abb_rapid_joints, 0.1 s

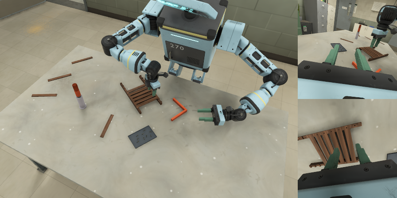R joints 105 31 -96 118 80 -87 123, 381 -103 108, -5 -5 -100, 57 82 -7, 46. L joints 44 68 -47 104 -3 38 -121, 472 238 166, 42 -91 0, -91 -42 0, 46. Torso joints 430. Base. Camera 1219 277 1118, -58 -28 -76, -43 90 0
T_ROB_R: MoveAbsJ [104.6,30.7,-96.0,118.1,80.3,-87.4,123.2], vmax, fine, tool0;
T_ROB_R: g_MoveTo 45.8;
T_ROB_L: MoveAbsJ [43.9,68.0,-47.3,104.0,-2.6,37.9,-120.6], vmax, fine, tool0;
T_ROB_L: g_MoveTo 45.8;
Set_torso [430.4];
Set_base [0.0,0.0,0.0];

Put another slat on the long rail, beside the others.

T_ROB_R: MoveAbsJ [104.6,31.1,-96.0,118.3,80.3,-87.3,123.0], vmax, fine, tool0;
T_ROB_L: MoveAbsJ [44.1,68.0,-47.4,104.3,-2.7,37.5,-120.5], vmax, fine, tool0;
Set_base [0.0,-3.7,0.0];
